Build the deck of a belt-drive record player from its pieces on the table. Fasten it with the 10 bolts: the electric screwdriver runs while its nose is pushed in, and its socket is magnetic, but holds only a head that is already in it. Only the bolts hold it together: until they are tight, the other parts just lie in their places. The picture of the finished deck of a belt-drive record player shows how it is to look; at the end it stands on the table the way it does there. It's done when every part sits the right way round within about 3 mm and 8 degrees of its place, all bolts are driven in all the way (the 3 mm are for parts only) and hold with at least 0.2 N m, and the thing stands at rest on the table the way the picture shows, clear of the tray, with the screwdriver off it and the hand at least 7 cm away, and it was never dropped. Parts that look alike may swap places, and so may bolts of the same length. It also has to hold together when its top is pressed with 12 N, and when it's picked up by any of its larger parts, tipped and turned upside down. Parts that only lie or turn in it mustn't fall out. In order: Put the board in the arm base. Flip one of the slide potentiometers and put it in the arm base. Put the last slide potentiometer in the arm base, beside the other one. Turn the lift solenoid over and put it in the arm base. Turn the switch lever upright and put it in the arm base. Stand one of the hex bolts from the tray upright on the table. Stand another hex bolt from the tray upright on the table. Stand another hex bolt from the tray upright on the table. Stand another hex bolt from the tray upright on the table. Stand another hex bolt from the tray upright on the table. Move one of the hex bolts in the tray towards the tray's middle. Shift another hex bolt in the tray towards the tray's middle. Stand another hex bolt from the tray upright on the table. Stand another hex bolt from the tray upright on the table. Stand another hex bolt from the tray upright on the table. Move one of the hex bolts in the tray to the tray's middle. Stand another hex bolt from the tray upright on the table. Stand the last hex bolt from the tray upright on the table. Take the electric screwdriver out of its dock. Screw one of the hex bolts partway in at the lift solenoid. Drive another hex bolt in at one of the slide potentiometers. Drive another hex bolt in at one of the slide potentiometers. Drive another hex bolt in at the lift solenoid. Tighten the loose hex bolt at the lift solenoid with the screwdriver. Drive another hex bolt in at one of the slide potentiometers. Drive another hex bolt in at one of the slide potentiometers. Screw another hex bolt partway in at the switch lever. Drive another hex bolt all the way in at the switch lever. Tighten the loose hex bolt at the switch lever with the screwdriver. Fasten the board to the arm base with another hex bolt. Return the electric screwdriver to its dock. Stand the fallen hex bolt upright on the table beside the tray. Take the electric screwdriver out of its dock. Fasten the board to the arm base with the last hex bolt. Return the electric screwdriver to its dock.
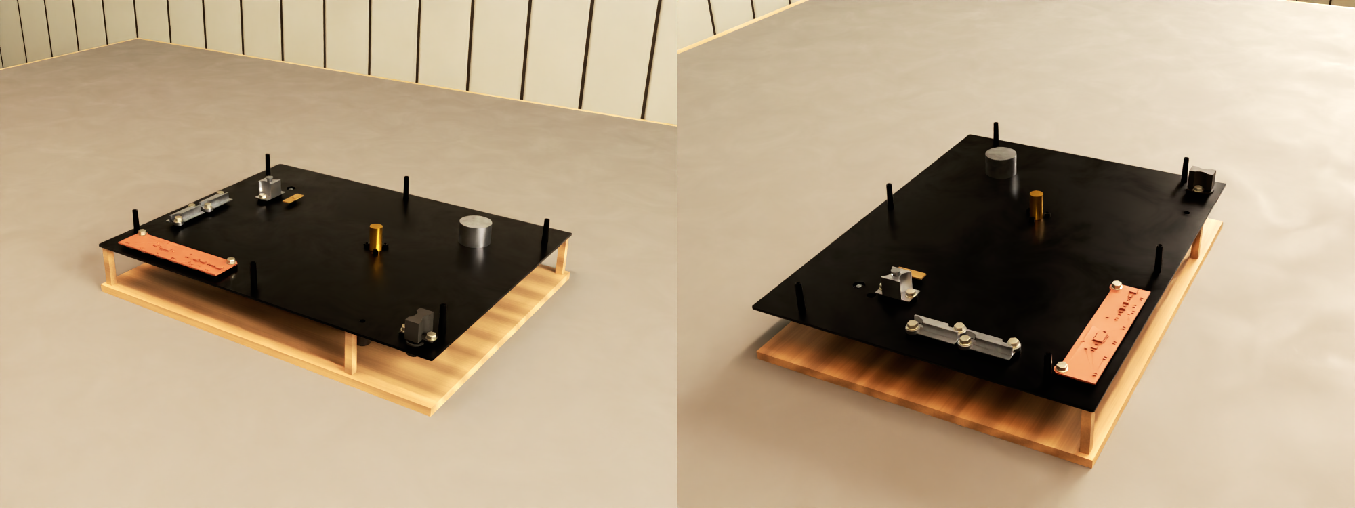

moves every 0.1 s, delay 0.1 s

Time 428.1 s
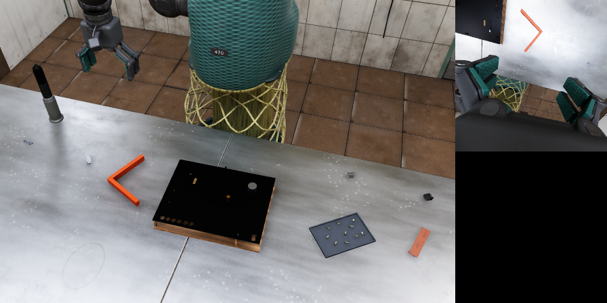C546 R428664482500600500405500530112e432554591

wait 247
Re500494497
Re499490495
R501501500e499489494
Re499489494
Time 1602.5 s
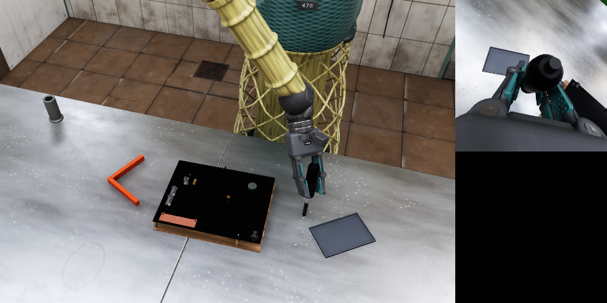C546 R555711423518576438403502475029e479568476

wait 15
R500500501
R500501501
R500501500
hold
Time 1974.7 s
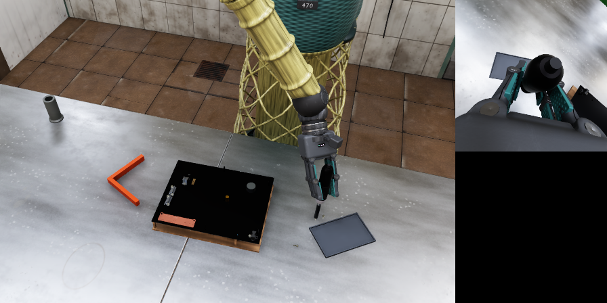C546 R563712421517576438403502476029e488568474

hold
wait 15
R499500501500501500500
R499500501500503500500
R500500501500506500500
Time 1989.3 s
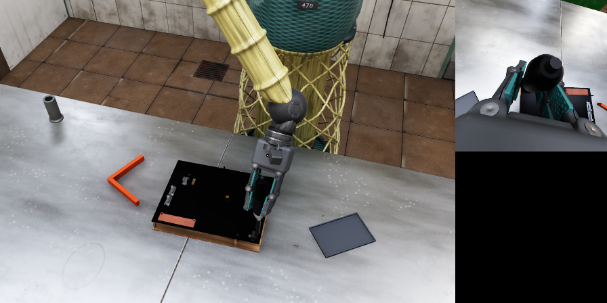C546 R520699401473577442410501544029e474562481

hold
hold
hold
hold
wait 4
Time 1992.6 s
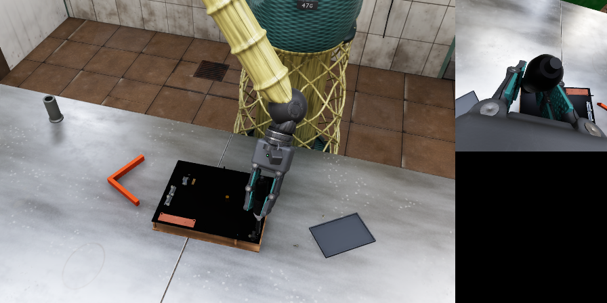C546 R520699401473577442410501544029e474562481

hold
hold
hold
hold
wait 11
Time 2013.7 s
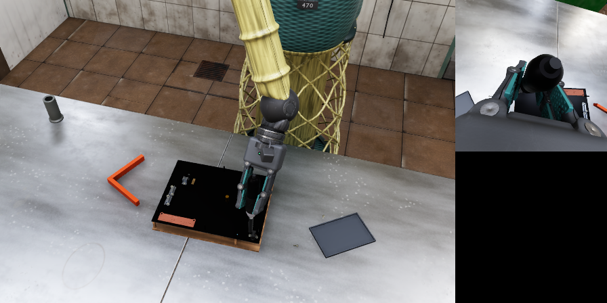C546 R516698402473576441410501543029e496549484

hold
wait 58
R500500501
R499502502
R499504502
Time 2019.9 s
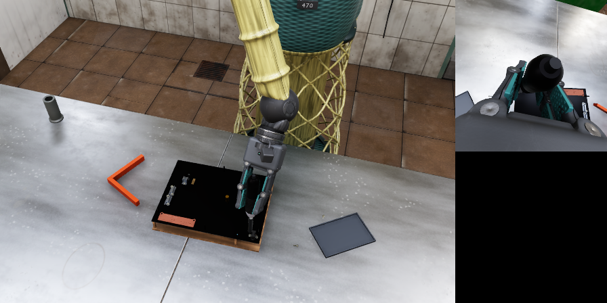C546 R516698402473576441410501543029e496550484

R499504501
R500503501
R501502501
R501501501
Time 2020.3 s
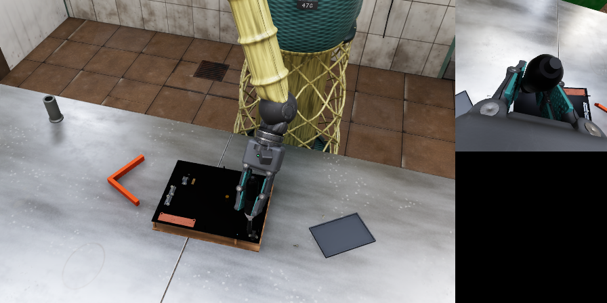C546 R515700403473576441410501543029e496551483

R501501500
R501502500
R500502500
R500501500
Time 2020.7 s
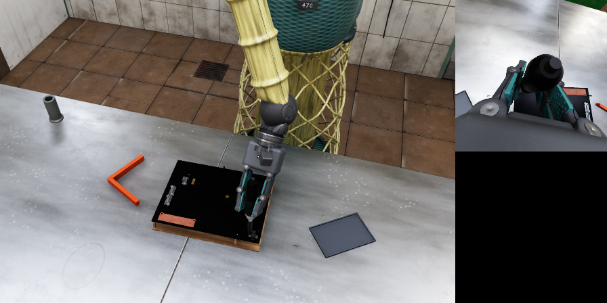C546 R515702402473576441410501543029e496552482

R501501500
R502501501
R502501501
R501501501
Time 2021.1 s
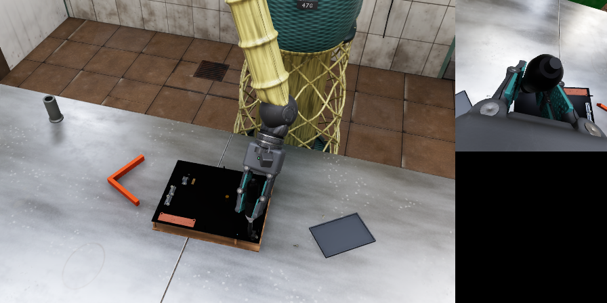C546 R516702402473576441410501544029e496553482

R500501500
R500501500
hold
hold
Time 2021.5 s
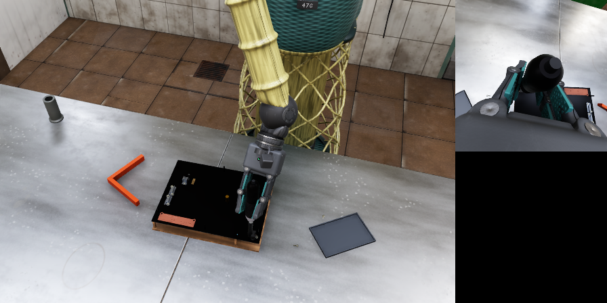C546 R516703402473576441410501543029e496553481

hold
hold
hold
hold
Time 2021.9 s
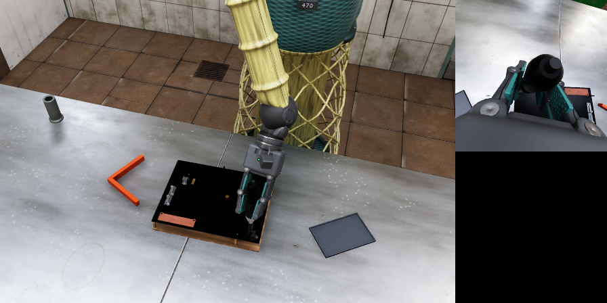C546 R516704402473576441410501543029e496554481

hold
hold
hold
R501498501
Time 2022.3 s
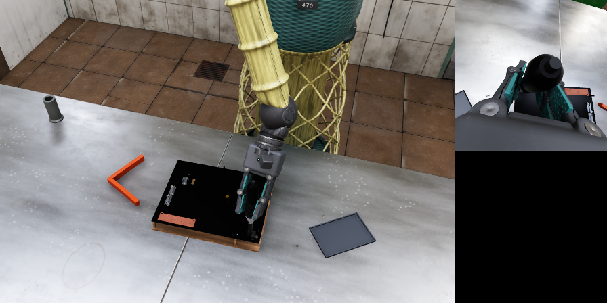C546 R516704402473576441410501543029e496554481

hold
hold
hold
hold
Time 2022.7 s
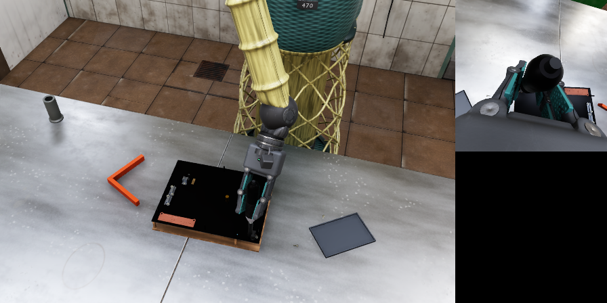C546 R516703402473576441410501543029e496554481

hold
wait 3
R500499501
R500501501
R500503501
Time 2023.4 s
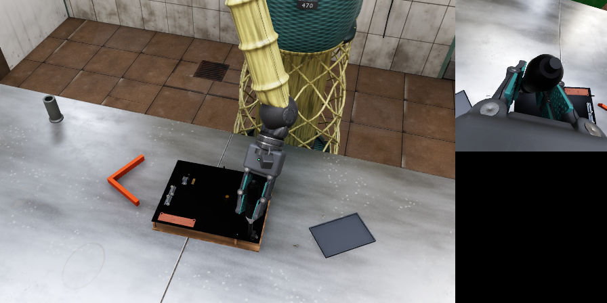C546 R516704402473576441410501543029e496554481

R500504500
hold
R499503499
hold
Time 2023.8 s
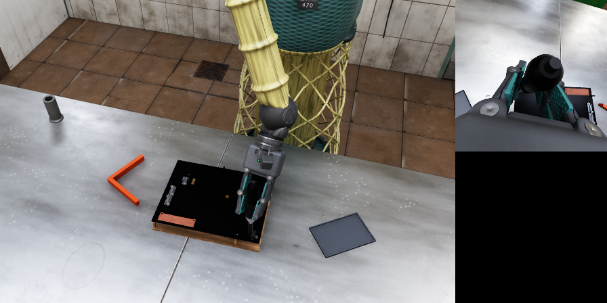C546 R516704402473576441410501543029e496554481

R500502500
R500502500500500500500
R500503500
R500503501
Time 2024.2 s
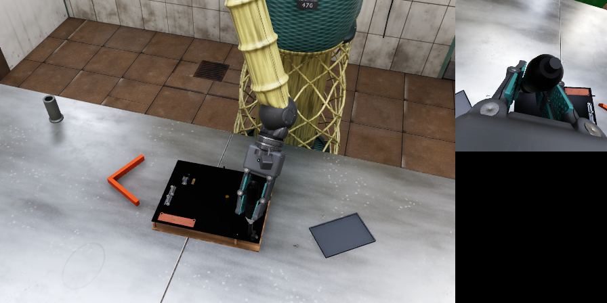C546 R516704402473576441410501543029e496554481

hold
R499503501
R499503500
hold
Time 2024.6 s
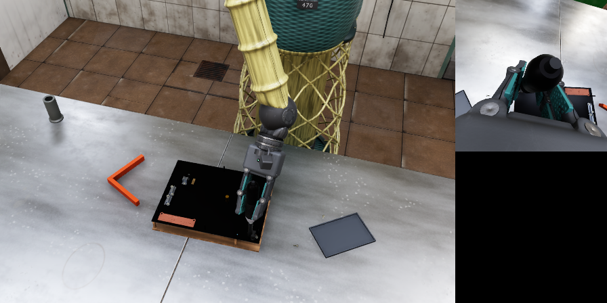C546 R516704402473576441410502543029e495554481

hold
hold
hold
hold
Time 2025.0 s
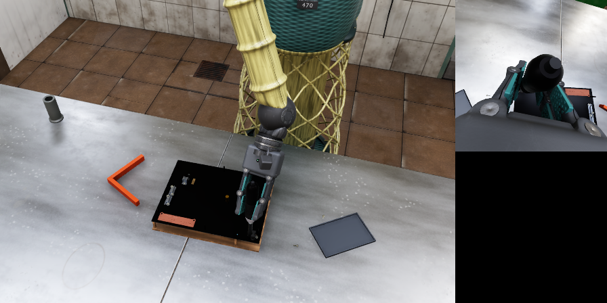C546 R515704402474576441410502543029e495554481

hold
hold
hold
hold
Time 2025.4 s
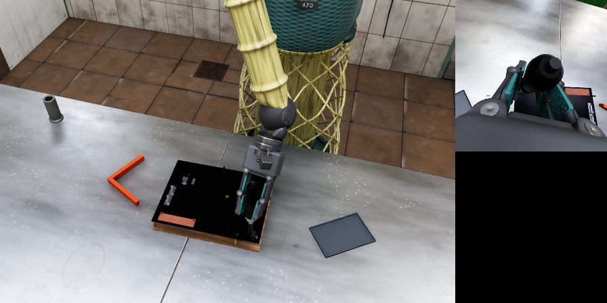C546 R515704402473576441410502543029e495554481

hold
hold
hold
R500501501
R499500501499500499500
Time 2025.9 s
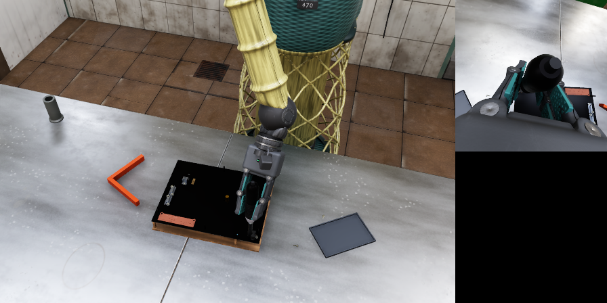C546 R515704402473576441410502543029e495554481

R497499502499500497500
R493499503498501495500
R491499505496501492500
R489500506495500491500
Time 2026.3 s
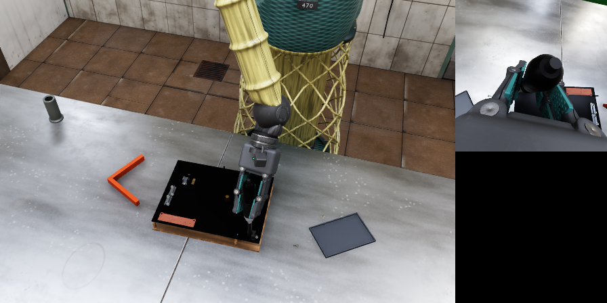C546 R514704403478576439410509544029e489555482

R488500507495500491500
R488500507495500491500
R489501507496500491500
R491501507497500491500
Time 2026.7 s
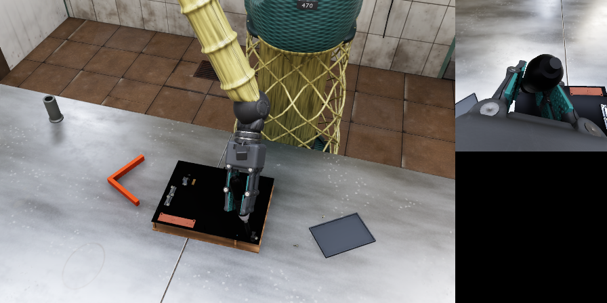C546 R509704406489572432413526542029e466561485

R493499506498500493500
R496496503
R500495502
hold
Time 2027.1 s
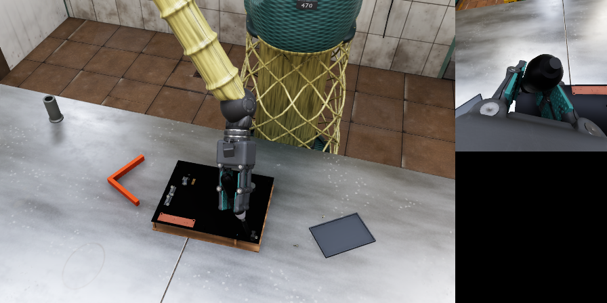C546 R506705407495570429416534541029e452566489

R501497502500500500500
hold
hold
hold
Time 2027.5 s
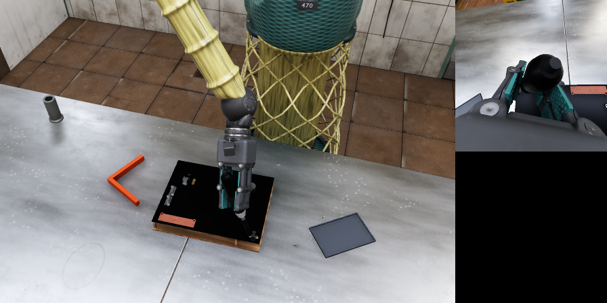C546 R506704407494571429415534541029e453565489

hold
hold
hold
hold
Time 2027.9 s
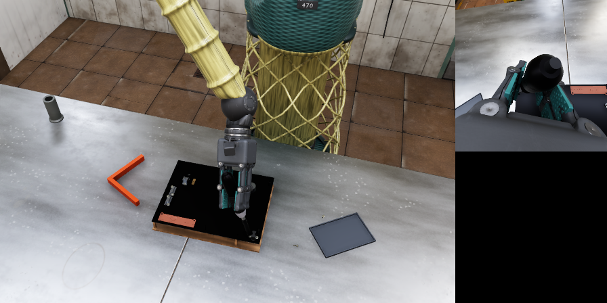C546 R506704407494571429415534541029e453565489

hold
hold
hold
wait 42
R501497500500500501500
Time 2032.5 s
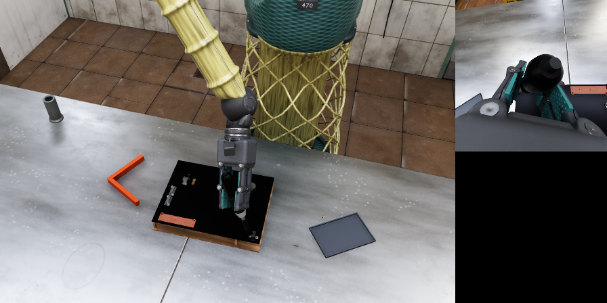C546 R506704407494571429415534541029e453565489

R504490498502500504500
R508483497504500507500
R512478495506500510500
R515477495506499511500
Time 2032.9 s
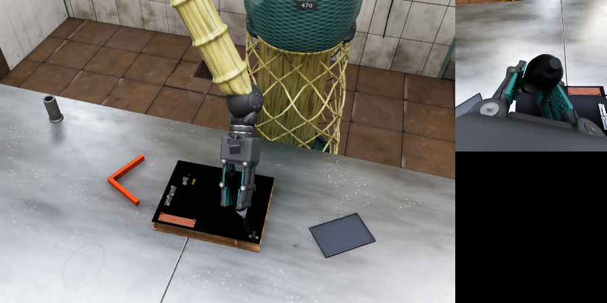C546 R508700406490573432413527542029e461559489

R517482498504497508500e545474501
R521489503502494504500
R528496509501490502500
R537499513501486503500
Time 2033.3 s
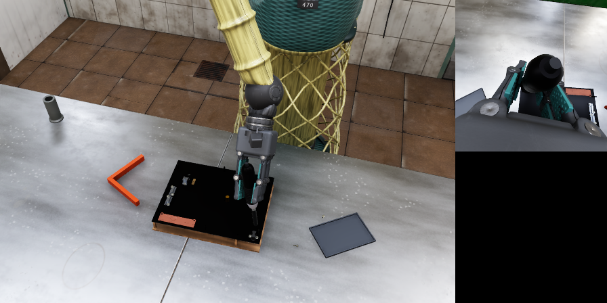C546 R516693406487575435408516537029e479548489

R545502515501484503500
R548504516501484503500
R548507515501484503500e520504493
R547509514501484503500
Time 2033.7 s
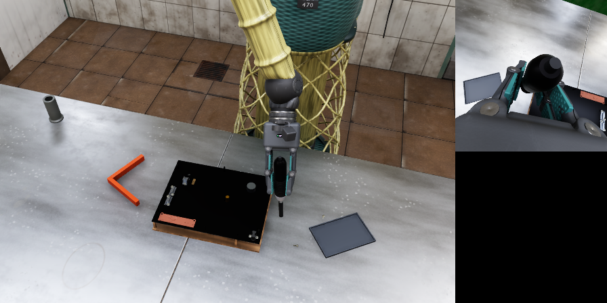C546 R535695412498576435402511515029e488547487

R547510515500484503500
R546511515500484504500
R545514515500484503500
R540514514500486503500e518514489
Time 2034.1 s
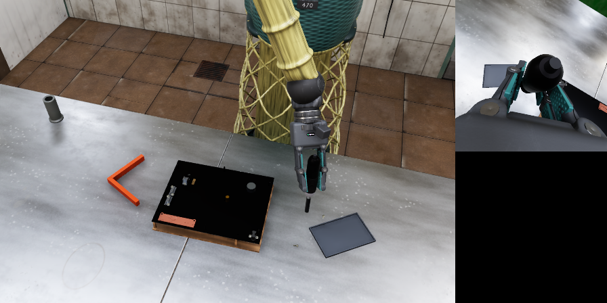C546 R555700418509576436400505492029e498550484

R530513511500489502500
R521511508500492501500
R514509505499495500500
R508507503499497500500
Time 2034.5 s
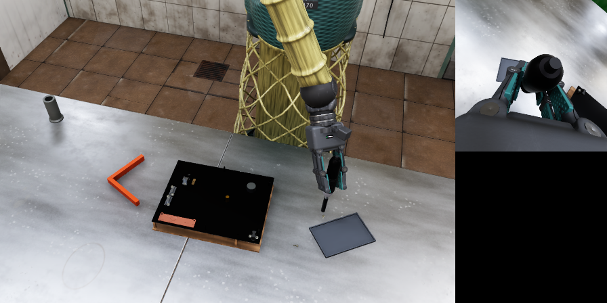C546 R568706422516576437403502477029e505555479

R504504502500498500500
hold
hold
hold
